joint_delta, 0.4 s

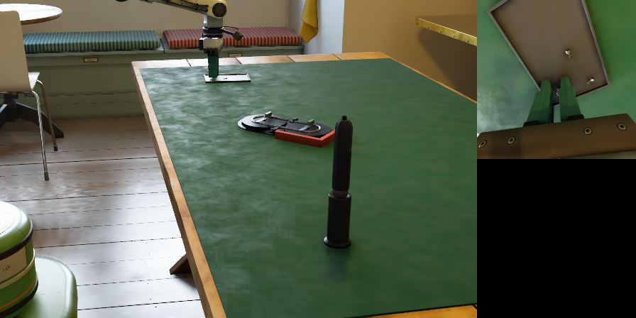R joints -84 70 102 77 107 74 23, 712 454 17, 0 0 -100, -35 -94 0, 15. Torso joints 433. Base. Camera 336 -1912 578, 18 92 -34, 98 -19 0

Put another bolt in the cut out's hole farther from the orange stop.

R501499501500501499499499
